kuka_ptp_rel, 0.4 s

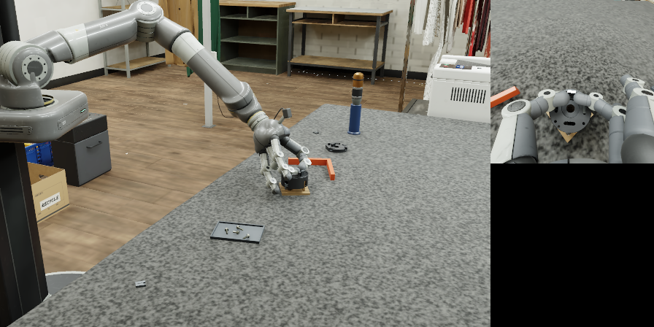R joints -53 73 -57 94 24 6 136, 805 6 819, 66 -47 -59, -56 -83 3, 6, tips 0 -17 159, 30 95 176, 0 12 161, -30 94 176. Torso joints 705. Base. Camera 798 -1291 1339, -10 93 -36, 99 11 0

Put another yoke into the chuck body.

PTP_REL {A1 -0.39, A2 0.26, A3 -0.13, A4 0.64, A5 1.35, A6 -1.24, A7 1.35}
GRIP(0.0)
SET_middle({middle_x 0.0, middle_y -0.9, middle_z -1.0})
